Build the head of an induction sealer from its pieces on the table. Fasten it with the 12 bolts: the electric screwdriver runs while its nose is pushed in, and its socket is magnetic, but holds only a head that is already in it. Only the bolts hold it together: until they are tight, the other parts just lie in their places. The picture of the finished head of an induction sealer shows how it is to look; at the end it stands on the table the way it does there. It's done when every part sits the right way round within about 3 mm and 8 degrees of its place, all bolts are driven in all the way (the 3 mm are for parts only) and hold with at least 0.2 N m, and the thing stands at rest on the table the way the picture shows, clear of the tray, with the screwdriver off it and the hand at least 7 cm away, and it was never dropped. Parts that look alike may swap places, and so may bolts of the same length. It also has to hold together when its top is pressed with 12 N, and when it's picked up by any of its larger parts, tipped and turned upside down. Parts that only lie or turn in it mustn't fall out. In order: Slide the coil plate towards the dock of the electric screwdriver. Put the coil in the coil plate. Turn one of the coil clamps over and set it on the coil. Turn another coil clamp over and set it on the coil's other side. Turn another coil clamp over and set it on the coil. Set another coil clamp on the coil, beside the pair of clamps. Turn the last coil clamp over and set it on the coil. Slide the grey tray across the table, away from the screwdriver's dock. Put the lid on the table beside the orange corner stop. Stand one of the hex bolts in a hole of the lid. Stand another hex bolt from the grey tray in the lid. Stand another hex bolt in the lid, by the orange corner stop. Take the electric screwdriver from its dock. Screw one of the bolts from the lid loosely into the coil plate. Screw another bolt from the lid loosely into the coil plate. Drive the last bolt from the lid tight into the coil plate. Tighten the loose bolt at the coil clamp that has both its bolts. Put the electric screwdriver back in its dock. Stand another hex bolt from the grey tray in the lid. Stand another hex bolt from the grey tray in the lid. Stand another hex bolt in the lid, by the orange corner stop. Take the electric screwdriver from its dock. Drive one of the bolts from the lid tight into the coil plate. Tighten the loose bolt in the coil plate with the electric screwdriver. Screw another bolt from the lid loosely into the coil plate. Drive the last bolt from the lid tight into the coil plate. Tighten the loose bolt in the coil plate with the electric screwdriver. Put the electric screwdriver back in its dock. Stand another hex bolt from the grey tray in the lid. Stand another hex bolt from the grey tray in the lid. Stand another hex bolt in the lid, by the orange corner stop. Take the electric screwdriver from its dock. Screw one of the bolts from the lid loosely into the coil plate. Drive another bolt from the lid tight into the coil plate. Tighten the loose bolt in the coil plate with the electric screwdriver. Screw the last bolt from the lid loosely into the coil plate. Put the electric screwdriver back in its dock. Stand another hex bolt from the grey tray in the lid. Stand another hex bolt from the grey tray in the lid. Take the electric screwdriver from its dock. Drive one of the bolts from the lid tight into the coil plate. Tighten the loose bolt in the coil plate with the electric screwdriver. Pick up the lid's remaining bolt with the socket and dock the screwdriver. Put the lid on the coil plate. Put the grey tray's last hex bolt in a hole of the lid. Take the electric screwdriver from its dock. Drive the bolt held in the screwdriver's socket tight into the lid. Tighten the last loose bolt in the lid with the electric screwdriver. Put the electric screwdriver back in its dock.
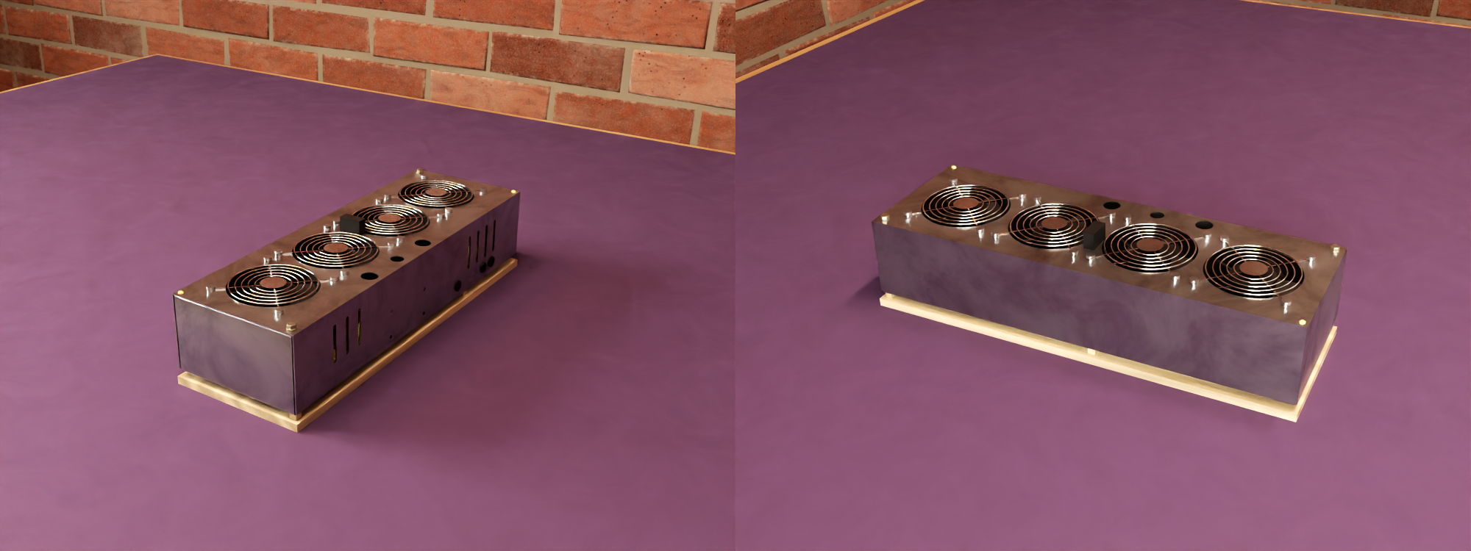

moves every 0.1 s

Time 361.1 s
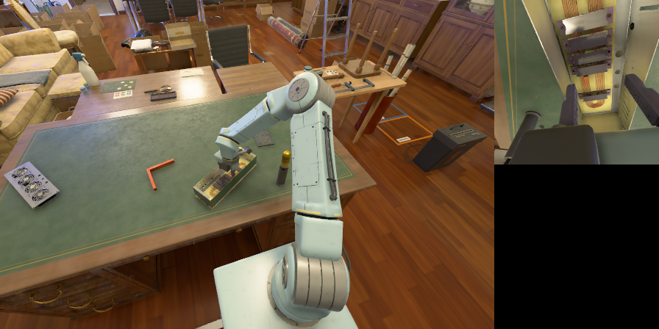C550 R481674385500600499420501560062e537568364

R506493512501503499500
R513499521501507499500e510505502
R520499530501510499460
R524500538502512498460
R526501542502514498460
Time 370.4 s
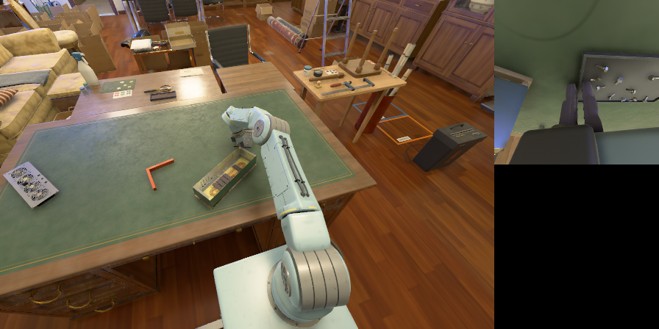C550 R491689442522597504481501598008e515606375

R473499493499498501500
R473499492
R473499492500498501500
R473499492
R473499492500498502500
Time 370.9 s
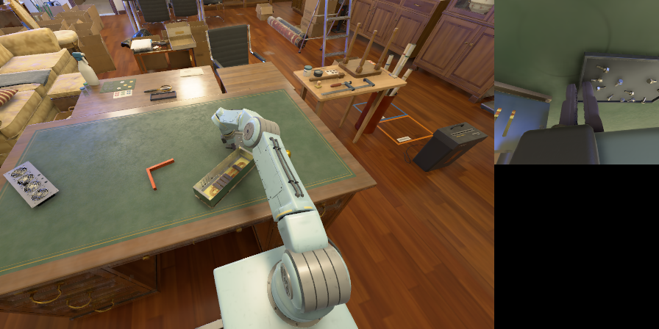C550 R479689439522597503482501598008e508607374

R475499491499499501500
R474499489e489503498
R475499489500499501500
R476499490
R475498489499499502500
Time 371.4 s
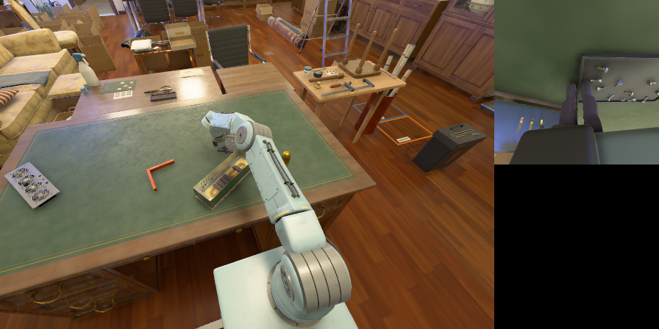C550 R469691435522597503485500599007e502610372

R475498489499499501500
R478499489500499501500
R478499489500500501500
R478499489500500501500
R478499488499500501500
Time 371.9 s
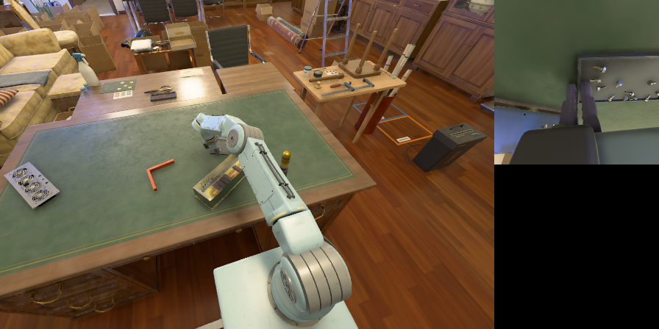C550 R459691430522597503489500599006e495610370

R478499487499500501500
R480499488
R483499489499499501500
R486499491499500501500
R487499492
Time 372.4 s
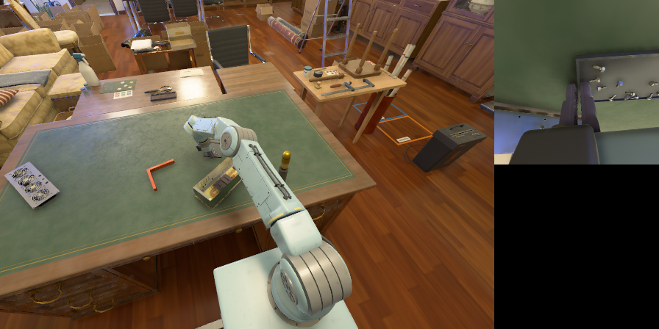C550 R451691425522597501492500600005e490611368

R489499494
R491499496499498501500
hold
hold
hold
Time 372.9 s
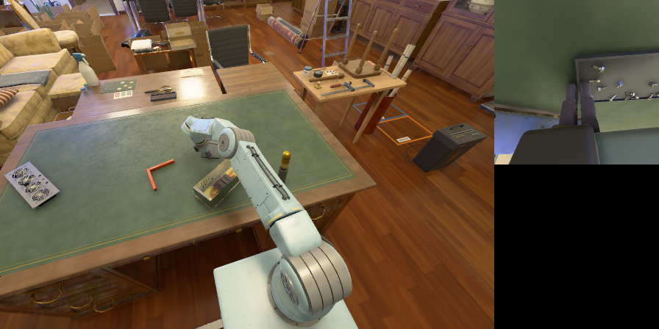C550 R449691424522598501493501600005e489611367

hold
hold
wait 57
R497499498500499501500
R498499498500500501500
R498499498499501501500
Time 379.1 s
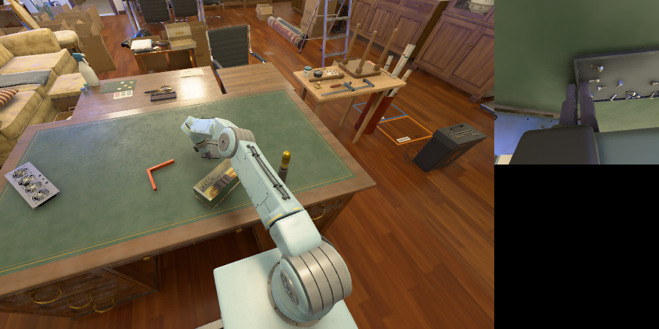C550 R449691424522598501494500600004e489611367

R499499498499503500500
R499499499500504500500
R499499499500505500500
R499499499499505500500
R498499498499505500500
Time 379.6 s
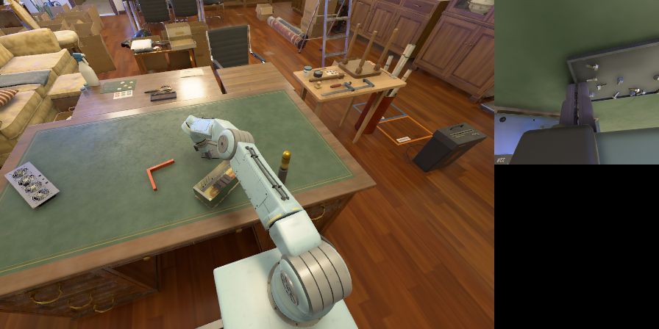C550 R449690424522598498505501600003e488612367

R498499496500506501500
R497499495500507501500
R496499494499507500500
R494498492499507500500
R492498490500506500500
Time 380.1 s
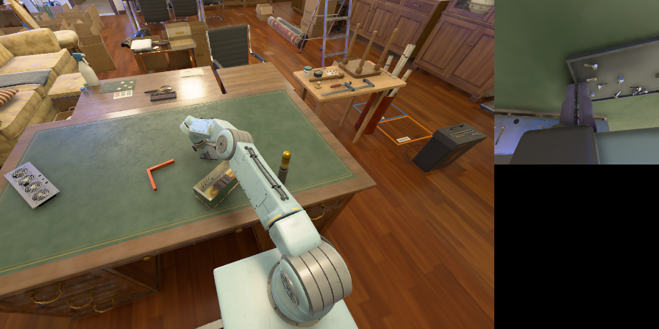C550 R447690422521598497515500599003e488612366

R491499488500506500500
R490499487499506500500
R489499485498506501500
R488499482498506501500
R487499482499506500500
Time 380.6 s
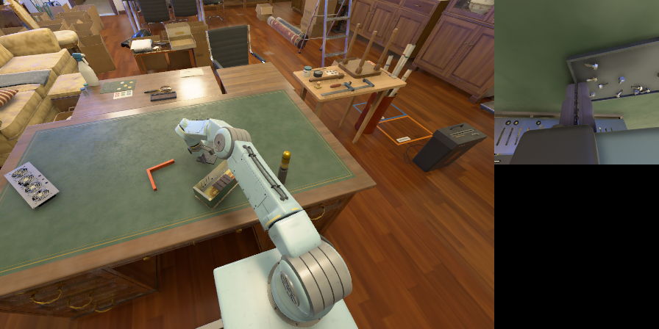C550 R443690416521598495525500597003e486609365

R486498482499506500500
R486498481499506500500
R486498481500506501500
R486498481499505501500e498496499
R487499481499504500500
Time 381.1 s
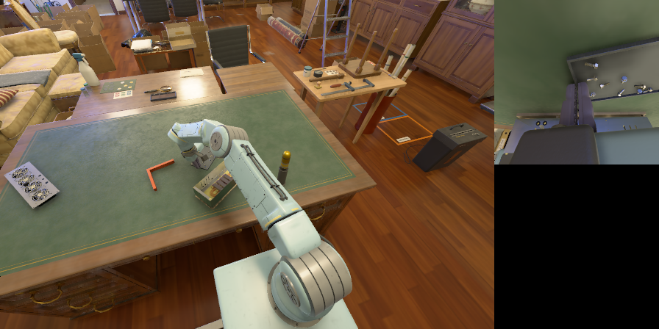C550 R436690407521598493534500594003e484606364

R487499481500504500500
R488499480500504500500
R488499480499504500500
R487499481499503501500
R487499481499503501500
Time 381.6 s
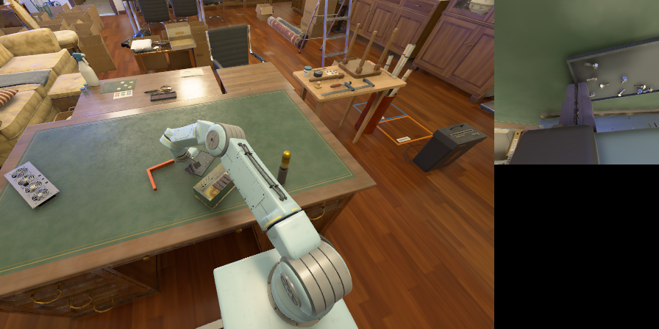C550 R431690398520598492540500591002e481603362

R487500481
R488500481500502500500
R488500480
R488500480499501500500
R489500480
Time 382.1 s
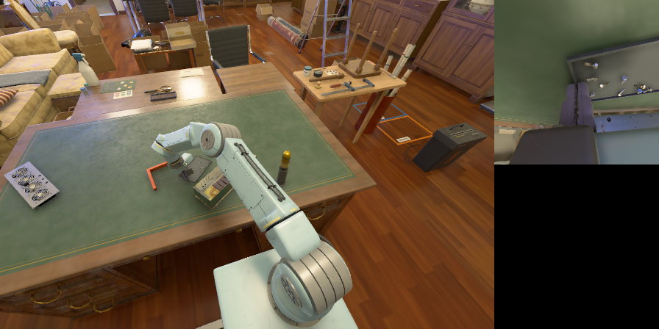C550 R425690389520598491543499590002e478601360

R490500480
R490500479
R490500480
R491500480
R492500480499499500500
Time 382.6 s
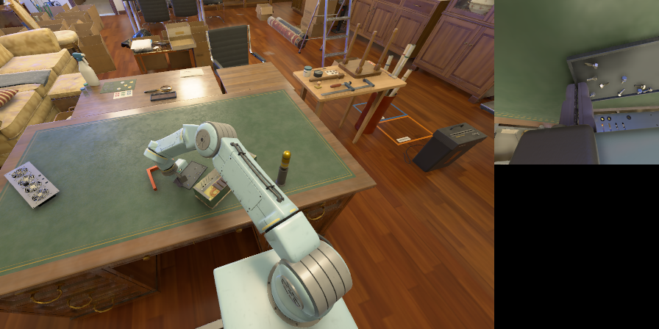C550 R421690380520598491543499590002e476598357

R492500478
R492500477499499500500
R493500478499498500500
R493499480499498500500e496499497
R493499480499498500500
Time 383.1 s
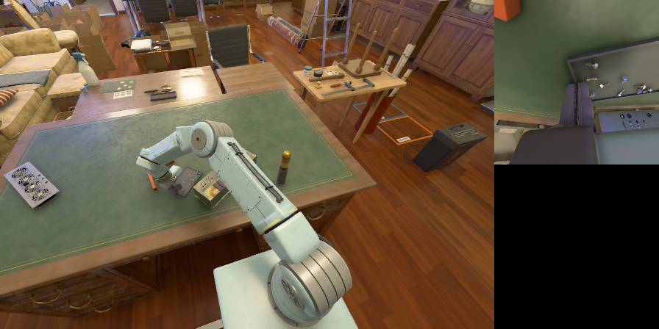C550 R418690371520598492540499591002e473595355

R494499481
R495499482499498500500
R495499484
R496499486
R496499488500499500500
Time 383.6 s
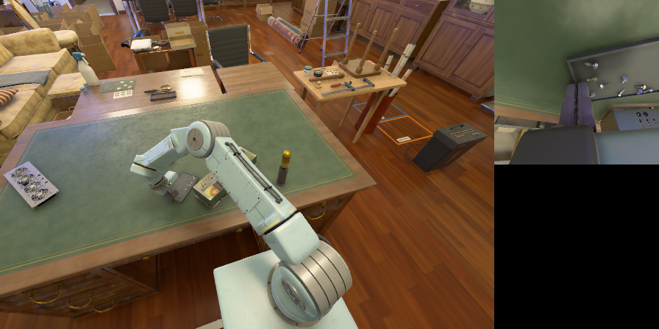C550 R415689363520598492538500593002e471593353

R496499490
R497499491
R497500493499499500500
R498500494
R498499495
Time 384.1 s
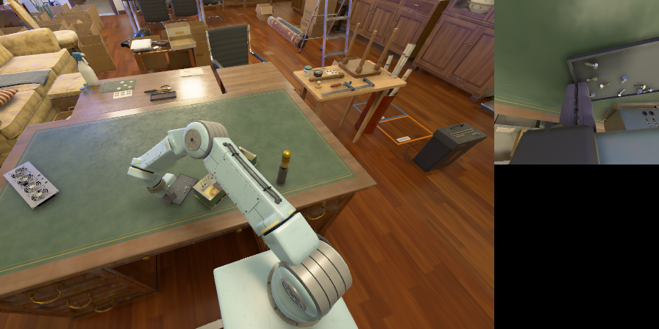C550 R414689359520598493537499593002e470593351

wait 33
R499499497
hold
R498500496
R498500495
R498500493
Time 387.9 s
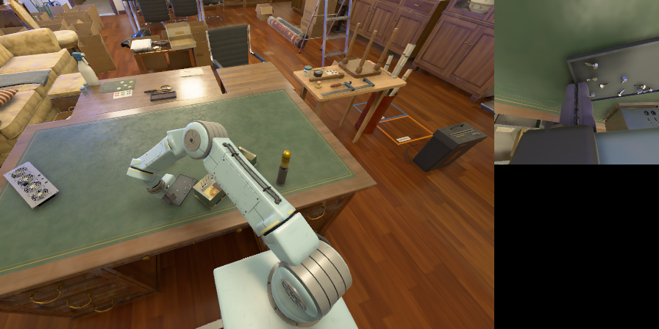C550 R414689359520598493537499593002e470593351

R498499491
R497499489
R496499487
R495499485499500500500
R494500484
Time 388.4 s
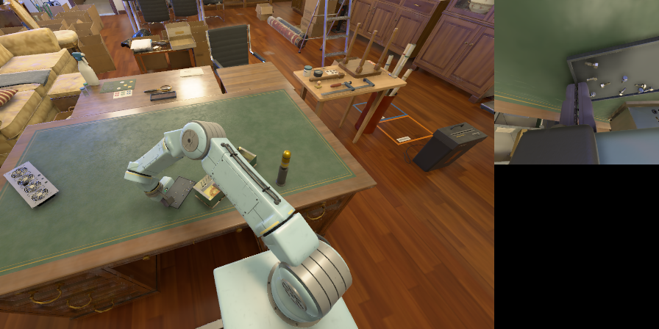C550 R413689355520598493536499593003e468592349

R493500482
R491500480
R489499478499501500500
R489499478
R489499479499502500500
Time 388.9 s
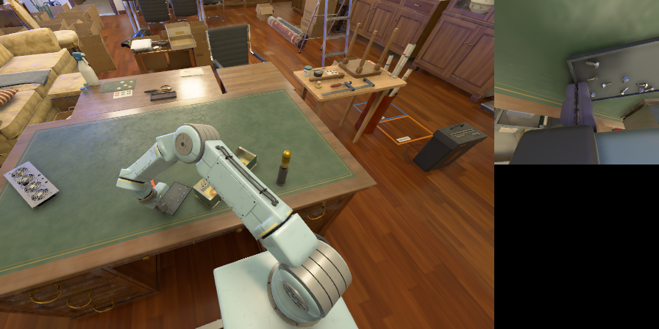C550 R409689347521598493537499593003e465591346

R487499478499503500500
R485500480499504500500e490507494
R484500482499505501500
R483500483499505501500
R482499483499506501500
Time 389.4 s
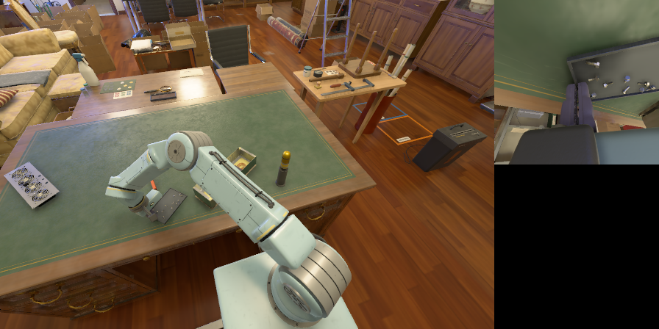C550 R404690340521598492544498590003e460594342

R482499483499507501500
R482499485499507501500
R482499486499507500500
R481499487499508501500
R481499488500508501500
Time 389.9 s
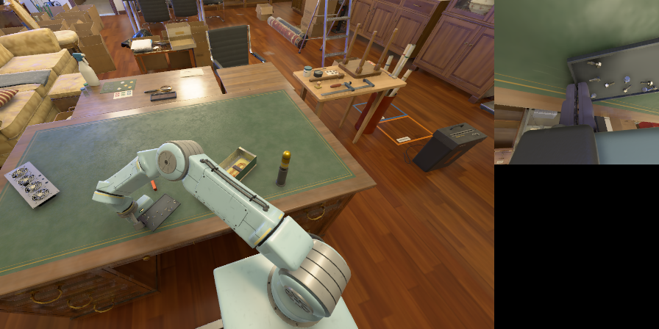C550 R395690333519598489556499583003e455598337

R480499489500508501500
R480499489499508501500
R480499490499509501500
R480499492499509501500
R481499493499508500500
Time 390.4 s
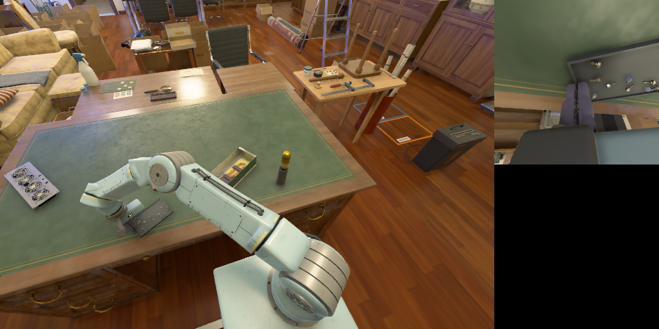C550 R386690329517598486568499573003e449603331

R482499493500507501500
R483499493500506501500
R484499494500506501500
R485499496500505501500
R487499496500504501500
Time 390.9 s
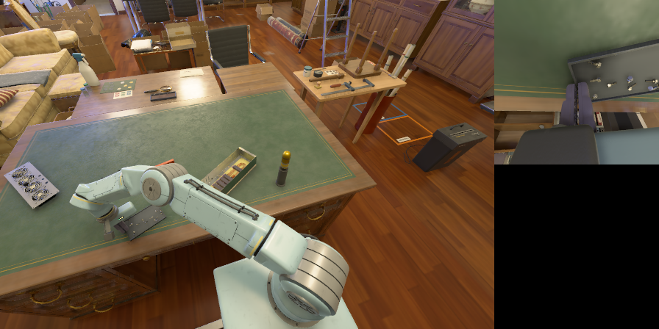C550 R378690327516598485575498566003e445608325

R488500496499504501500
R490500496499503501500
R492500497500502501500
R494500498
R495499498500501501500
